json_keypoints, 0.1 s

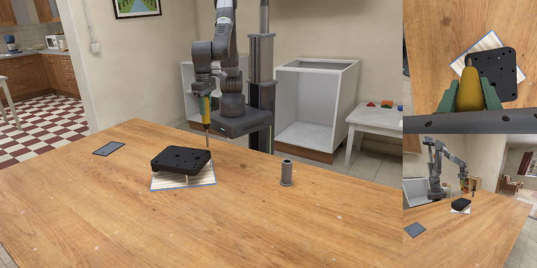R 416 299 271, 1 -2 -100, 88 47 0, 33. Base. Camera 958 1207 630, -45 -80 -40, -85 52 -8
{"arm": {"points": [415.0, 301.3, 390.9, 392.1, 286.8, 271.0, 439.2, 312.1, 270.9]}, "base": [0.0, 0.0, 0.000]}

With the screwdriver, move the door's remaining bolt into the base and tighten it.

{"arm": {"points": [418.1, 312.5, 401.0, 400.3, 295.2, 281.5, 437.5, 317.7, 280.7]}}
